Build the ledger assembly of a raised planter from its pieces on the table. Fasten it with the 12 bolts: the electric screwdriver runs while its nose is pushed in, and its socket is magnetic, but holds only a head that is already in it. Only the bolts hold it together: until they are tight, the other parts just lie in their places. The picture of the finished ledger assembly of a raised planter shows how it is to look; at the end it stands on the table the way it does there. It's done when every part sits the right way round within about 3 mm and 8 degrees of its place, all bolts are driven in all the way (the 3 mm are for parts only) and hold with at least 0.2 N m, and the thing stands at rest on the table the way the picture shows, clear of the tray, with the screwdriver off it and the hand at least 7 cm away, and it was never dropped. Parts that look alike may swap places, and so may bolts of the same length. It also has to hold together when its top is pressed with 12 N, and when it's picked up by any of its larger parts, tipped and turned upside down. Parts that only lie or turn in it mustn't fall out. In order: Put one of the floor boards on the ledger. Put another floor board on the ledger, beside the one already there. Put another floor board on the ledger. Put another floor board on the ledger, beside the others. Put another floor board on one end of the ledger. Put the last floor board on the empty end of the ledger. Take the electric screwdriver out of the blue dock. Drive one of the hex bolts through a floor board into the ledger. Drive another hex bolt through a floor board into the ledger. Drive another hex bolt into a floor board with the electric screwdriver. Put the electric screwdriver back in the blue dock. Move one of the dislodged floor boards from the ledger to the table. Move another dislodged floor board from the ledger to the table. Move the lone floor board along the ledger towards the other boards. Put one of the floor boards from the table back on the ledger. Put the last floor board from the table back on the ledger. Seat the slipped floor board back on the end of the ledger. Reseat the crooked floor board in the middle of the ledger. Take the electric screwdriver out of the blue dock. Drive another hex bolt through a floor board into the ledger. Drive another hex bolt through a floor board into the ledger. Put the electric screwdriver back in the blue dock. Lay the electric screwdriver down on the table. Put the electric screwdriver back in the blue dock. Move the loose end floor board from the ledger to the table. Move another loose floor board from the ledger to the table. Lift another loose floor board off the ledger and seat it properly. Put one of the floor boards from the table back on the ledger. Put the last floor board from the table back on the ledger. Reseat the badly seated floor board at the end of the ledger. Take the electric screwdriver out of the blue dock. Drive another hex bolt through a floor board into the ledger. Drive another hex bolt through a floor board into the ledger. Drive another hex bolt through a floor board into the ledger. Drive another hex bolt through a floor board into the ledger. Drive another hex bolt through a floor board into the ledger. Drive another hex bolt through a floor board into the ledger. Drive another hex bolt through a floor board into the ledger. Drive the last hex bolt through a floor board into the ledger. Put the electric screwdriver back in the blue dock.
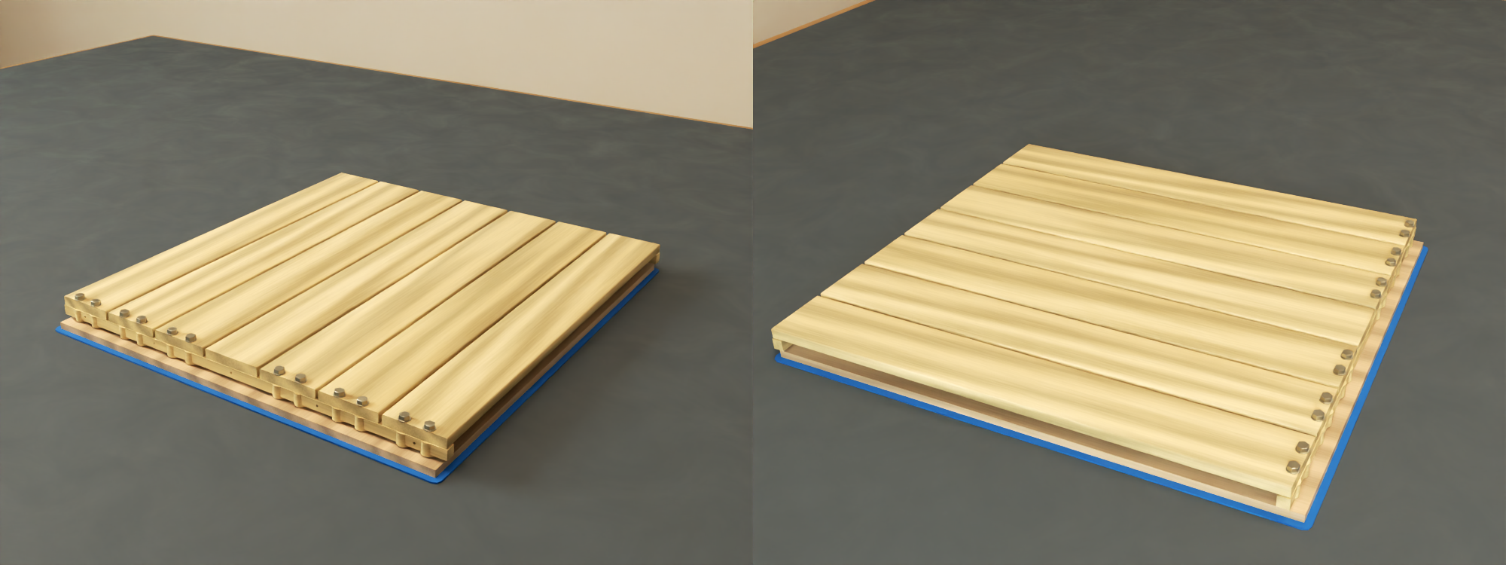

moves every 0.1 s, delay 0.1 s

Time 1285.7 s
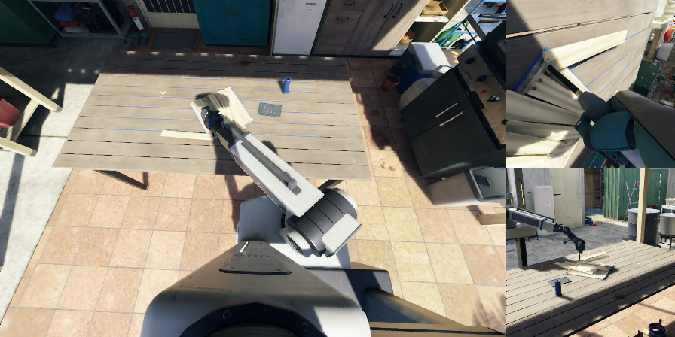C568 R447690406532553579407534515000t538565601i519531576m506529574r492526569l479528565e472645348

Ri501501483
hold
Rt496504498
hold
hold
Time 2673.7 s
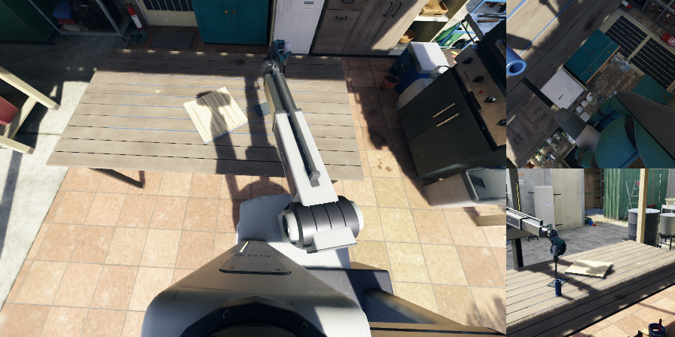C569 R543650472583510554445519581026t516526622i521569622m505565624r489563619l473566608e520633399

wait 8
Rr500497499
hold
hold
Rr500496499
hold
hold
Rr500497499
hold
hold
Ri500489498
Rr500496499
hold
Ri499488497
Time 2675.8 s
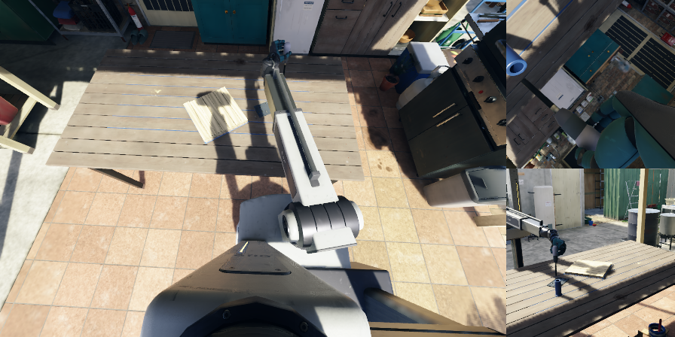C569 R543650472584510554445519581026t516526622i522569623m505565624r488564619l473566608e521633399

hold
Rr501497499
hold
Ri499489498
Rr500496499
hold
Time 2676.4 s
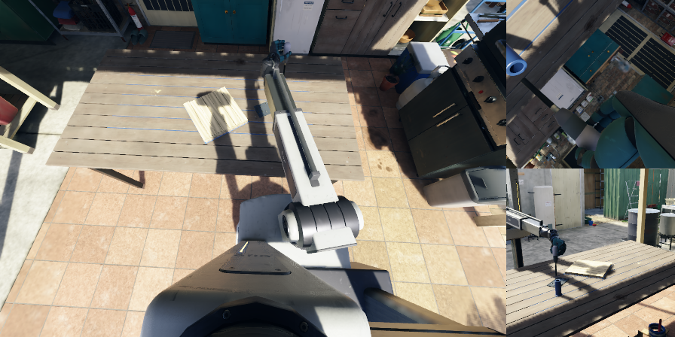C569 R543650472584510554445519581026t516526622i521569623m505565624r489564619l473566608e521633399

Ri499488497
hold
Rr500497499
Ri499489498
hold
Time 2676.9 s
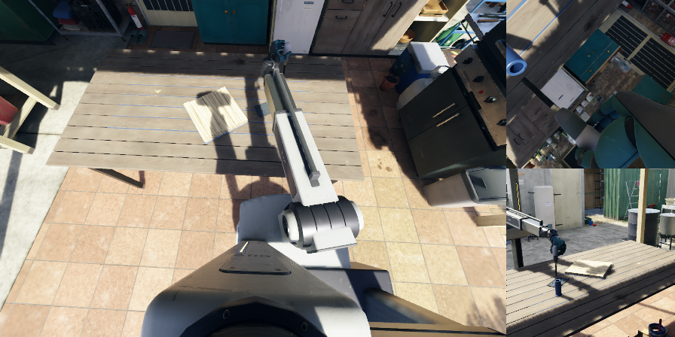C569 R543650472584510554445519581026t516526622i521569623m505565624r488564619l473566608e521633399

hold
Ri500488497r500496499
hold
R505499503498501501500
R511499508496502503500i499489498r501497499
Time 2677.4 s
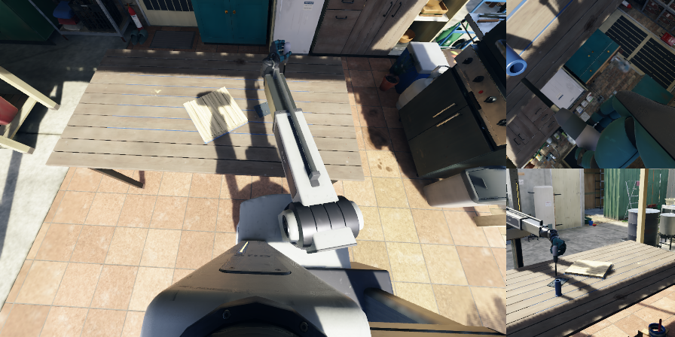C569 R544650472584511553445520581026t516526622i522569622m505565624r488564619l473566608e521632400

R513500511495503505500
R512500512495503505500
R509499509496502504500r500496499
hold
hold
